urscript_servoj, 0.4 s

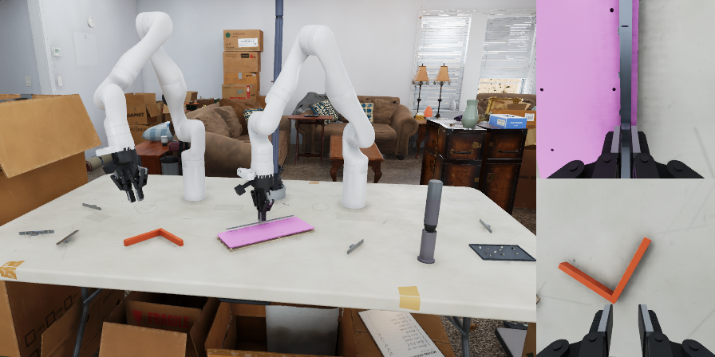R joints -17 24 3 110 -23 46 26, 470 -388 149, 11 23 -97, -15 -96 -25, 24. L joints 42 38 -8 107 8 36 -1, 355 2 56, 0 -1 -100, -81 -59 0, 7. Camera 1583 190 542, -95 -13 -28, -13 99 0
servoj([-0.2963, 0.4262, 0.0517, 1.9275, -0.3933, 0.8037, 0.4592]) # right
rq_move(183) # right
servoj([0.7402, 0.6605, -0.1372, 1.8616, 0.1400, 0.6243, -0.0254]) # left
rq_move(236) # left

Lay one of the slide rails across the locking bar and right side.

servoj([-0.3699, 0.5472, 0.1117, 1.7804, -0.2649, 0.8430, 0.5660]) # right
servoj([0.7434, 0.6780, -0.1325, 1.8682, 0.1432, 0.5991, -0.0302]) # left
rq_move(255) # left
